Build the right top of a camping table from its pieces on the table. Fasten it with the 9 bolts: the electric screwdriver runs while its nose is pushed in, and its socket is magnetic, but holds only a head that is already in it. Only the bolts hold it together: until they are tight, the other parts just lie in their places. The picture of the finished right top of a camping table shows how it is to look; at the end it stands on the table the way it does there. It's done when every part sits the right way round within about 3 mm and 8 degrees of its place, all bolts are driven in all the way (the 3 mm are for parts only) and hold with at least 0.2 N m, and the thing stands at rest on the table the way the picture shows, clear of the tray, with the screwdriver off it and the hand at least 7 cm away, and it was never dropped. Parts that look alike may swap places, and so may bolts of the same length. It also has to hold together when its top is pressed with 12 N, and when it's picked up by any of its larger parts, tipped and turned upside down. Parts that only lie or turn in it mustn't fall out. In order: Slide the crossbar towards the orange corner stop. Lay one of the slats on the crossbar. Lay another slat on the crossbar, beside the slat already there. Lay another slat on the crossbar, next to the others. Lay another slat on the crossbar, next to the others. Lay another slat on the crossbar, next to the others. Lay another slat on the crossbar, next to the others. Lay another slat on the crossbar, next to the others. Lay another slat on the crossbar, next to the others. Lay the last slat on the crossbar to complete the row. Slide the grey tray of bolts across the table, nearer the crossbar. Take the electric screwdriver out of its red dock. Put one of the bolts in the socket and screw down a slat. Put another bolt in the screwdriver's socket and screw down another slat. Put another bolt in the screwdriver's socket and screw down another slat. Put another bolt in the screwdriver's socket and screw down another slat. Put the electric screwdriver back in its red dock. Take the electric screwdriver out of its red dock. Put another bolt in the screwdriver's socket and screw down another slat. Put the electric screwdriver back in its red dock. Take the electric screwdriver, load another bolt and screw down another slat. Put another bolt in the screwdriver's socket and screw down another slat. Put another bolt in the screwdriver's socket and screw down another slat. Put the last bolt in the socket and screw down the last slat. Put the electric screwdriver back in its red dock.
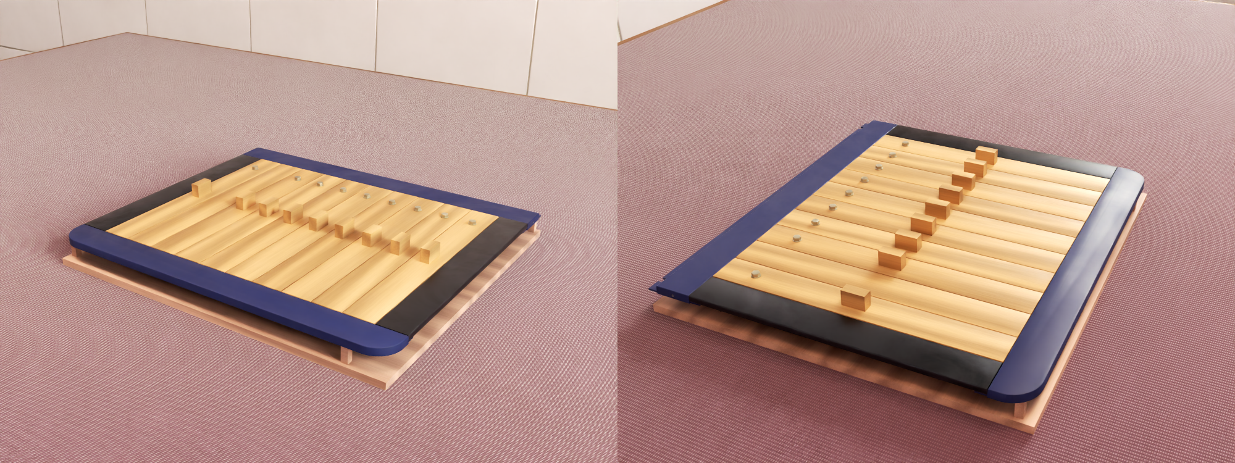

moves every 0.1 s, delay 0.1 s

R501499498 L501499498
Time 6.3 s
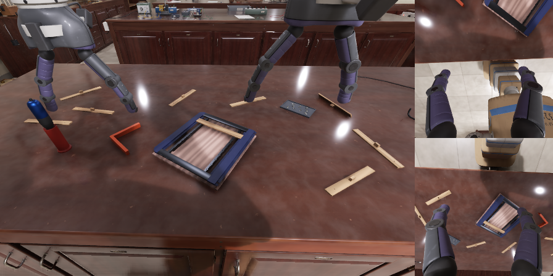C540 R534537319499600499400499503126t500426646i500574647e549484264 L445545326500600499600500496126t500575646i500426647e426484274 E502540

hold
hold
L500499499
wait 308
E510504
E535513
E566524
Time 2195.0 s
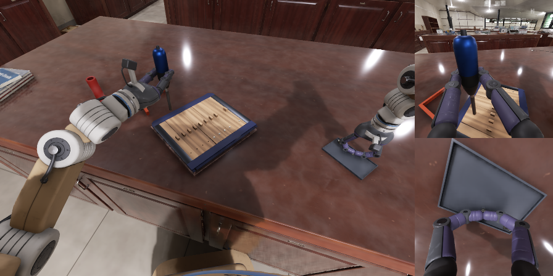C550 R628639346499600499417500556000t500492627i500505628e615552297 L473574367551509586586495450024t500493651i500452656e413600266 E492550

Rt500499501i500499500 Lt501446450i499574483
Lt501446449i499574483
R498499498t500502500i500497499 Lt501446450i499574483
R498498498t500503500i500496499 Lt501446449i499574483
Rt500503499i500495498 Lt501446450i499574483
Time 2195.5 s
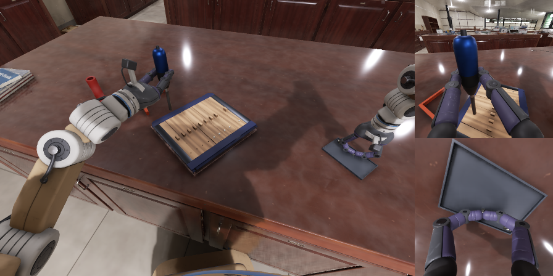C550 R628639345499600499417500556000t500491628i500505628e615552297 L473574366551509586586495450024t500493651i500452656e413600266 E492550

Rt500504498i500494497 Lt501446449i499574483
Rt500505498i500493496 Lt501446450i499574483
Ri500492495 Lt501446449i499574483
R499498498t500506497i500491495 Lt501446450i499574483
Lt501446449i499574483
Rt500507496i500490494 Lt501446450i499574483
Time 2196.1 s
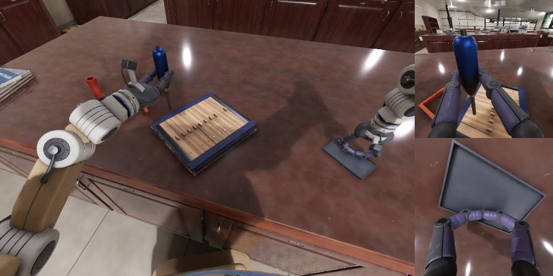C550 R628639345499600499417500556000t500491629i500505629e615552297 L472574366551509586586495450024t500493651i500452656e413600266 E492550

Ri500489493 Lt501446449i499574483
R499498498t500508495i500488492 Lt501446450i499574483
Ri500487492 Lt501446449i499574483
Rt500509494i500487491 Lt501446450i499574483
R498497498i500486491 Lt501446449i499574483
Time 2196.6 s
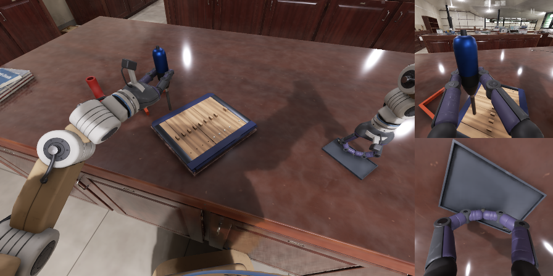C550 R628639345499600499417500556000t500492629i500505629e615551297 L472574366551509586586495450024t500493651i500452656e413600266 E492550

Rt500510494i500485490 Lt501446450i499574483
R499498498t500510494 Lt501446449i499574483
R499497498t500510493i500484489 Lt501446450i499574483
R499496498i500483488 Lt501446449i499574483
R499495498t500511492i500483487 Lt501446450i499574483
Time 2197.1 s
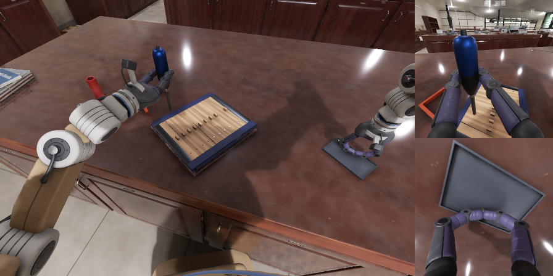C550 R628638345499600499417500556000t500492629i500505629e615551297 L472574366551509586586495450024t500493651i500452656e413600266 E492550

R498494498i500482487 Lt501446449i499574483
R498493498t500512492i500481486 Lt501446450i499574483
R499492497t500512491i500481485e499494502 Lt501446449i499574483
R499493497i500480484 Lt501446450i499574483
R499494498t500513490 Lt501446449i499574483
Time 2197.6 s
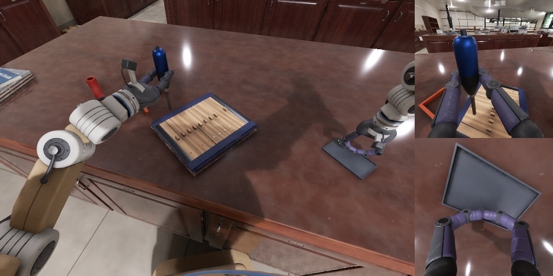C550 R628636345499600499417500556000t500492629i500505629e616550296 L472575366551509586586495450024t500493651i500452656e413600265 E492550

Ri500479483 Lt501446450i499574483
Rt500514489 Lt501446449i499574483
Ri500478482 Lt501446450i499574483
Rt500515489i500477481 Lt501446449i499574483
Rt500515488 Lt501446450i499574483
Lt501446449i499574483
Lt501446450i499574483
Lt501446449i499574483
Lt501446450i499574483
Lt501446449i499574483
Lt501446450i499574483
Lt501446449i499574483
Lt501446450i499574483
Lt501446449i499574483
Lt501446450i499574483
Lt501446449i499574483
Lt501446450i499574483
Lt501446449i499574483
Lt501446450i499574483
Lt501446449i499574483
Lt501446450i499574483
Lt501446449i499574483
Lt501446450i499574483
Lt501446449i499574483
Lt501446450i499574483
Lt501446449i499574483
Lt501446450i499574483
Lt501446449i499574483
Lt501446450i499574483
Lt501446449i499574483
Lt501446450i499574483
R499500498 Lt501446449i499574483
R498502498 Lt501446450i499574483
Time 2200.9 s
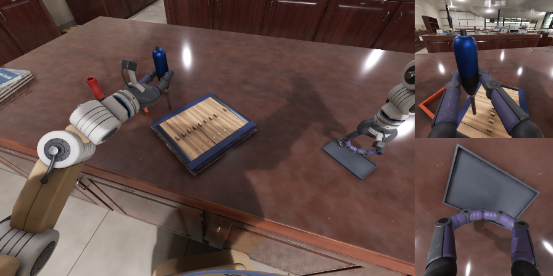C550 R628636345499600499417500556000t500492629i500505629e616549296 L472575366551509586586495450024t500492651i500452656e413600265 E492550

R498503498 Lt501446449i499574483
R498503498 Lt501446450i499574483
R499503498 Lt501446449i499574483
Lt501446450i499574483
Lt501446449i499574483
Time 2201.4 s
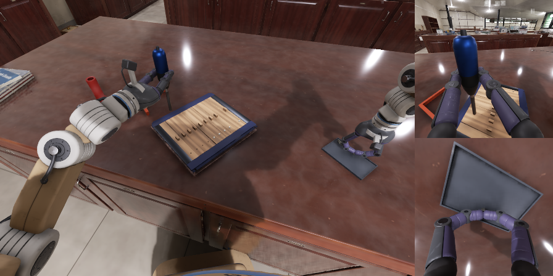C550 R628638345499600499417500556000t500492629i500505629e615550297 L472575366551509586586495450024t500492651i500452656e413600265 E492550

R498498498 Lt501446450i499574483
Lt501446449i499574483
Lt501446450i499574483
Rt500513491i500480484 Lt501446449i499574483
Rt500506496i500491494 Lt501446450i499574483
Rt500499500i500501500 Lt501446449i499574483
R499497497t500497500i500503500 Lt501446450i499574483
Rt500495500i500505500 Lt501446449i499574483
Rt500490501i500512501 Lt501446450i499574483
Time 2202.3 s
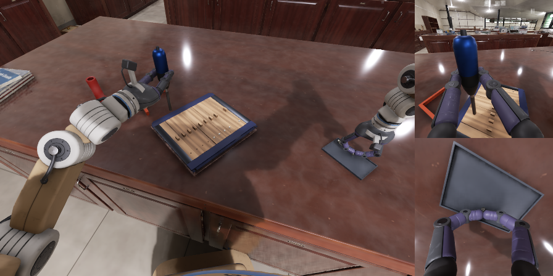C550 R628638345499600499417500556002t500489629i500508629e615550296 L472575366551509586586495450024t500492651i500452656e413600265 E492550

Ri500510501 Lt501446449i499574483
Lt501446450i499574483
Lt501446449i499574483
Lt501446450i499574483
Lt501446449i499574483
R499497498 Lt501446450i499574483
R499496498 Lt501446449i499574483
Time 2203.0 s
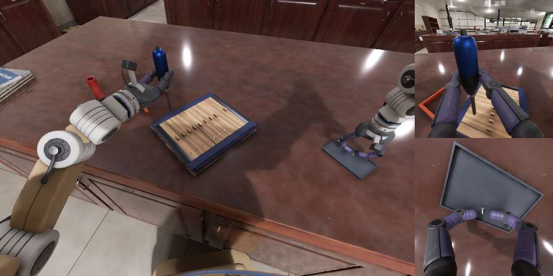C550 R628638345499600499417500556020t500481630i500517630e615550296 L472575366551509586586495450024t500492651i500452656e413600265 E492550

R499494498 Lt501446450i499574483
R499493498 Lt501446449i499574483
R499493498 Lt501446450i499574483
R498494498 Lt501446449i499574483
R498495498 Lt501446450i499574483
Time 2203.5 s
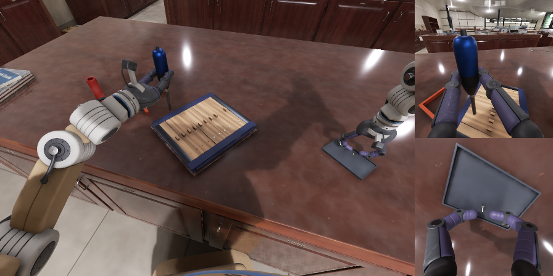C550 R628636345499600499417500556020t500481630i500518630e616549296 L472575366551509586586495450024t500492651i500452656e413600265 E492550

Lt501446449i499574483
Lt501446450i499574483
Lt501446449i499574483
Lt501446450i499574483
Lt501446449i499574483
Lt501446450i499574483
Lt501446449i499574483
Lt501446450i499574483
Lt501446449i499574483
Lt501446450i499574483
Lt501446449i499574483
Lt501446450i499574483
Lt501446449i499574483
Lt501446450i499574483
Lt501446449i499574483
Lt501446450i499574483
Lt501446449i499574483
Lt501446450i499574483
Lt501446449i499574483
Lt501446450i499574483
Lt501446449i499574483
Rt500502500i500499500 Lt501446450i499574483
R499499497t500503499i500498499 Lt501446449i499574483
R499500496500501500500t500505498i500493497 Lt501446450i499574483
R499502495t500507497i500489495 Lt501446449i499574483
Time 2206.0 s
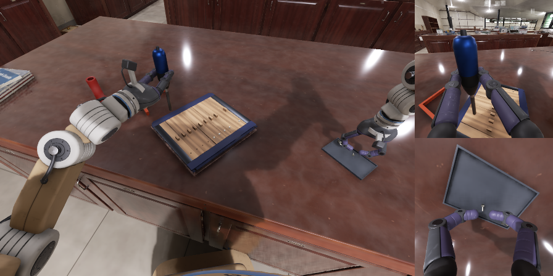C550 R628636345499600499417500556016t500484629i500516630e616549296 L472575366551509586586495450024t500492651i500452656e413600265 E492550

R499502496500501501500t500508496i500489494 Lt501446450i499574483
R499503497t500505498i500493497 Lt501446449i499574483
R498503498501501500500t500495504i500507505 Lt501446450i499574483
R499502498t500493504 Lt501446449i499574483
R499501498 Lt501446450i499574483
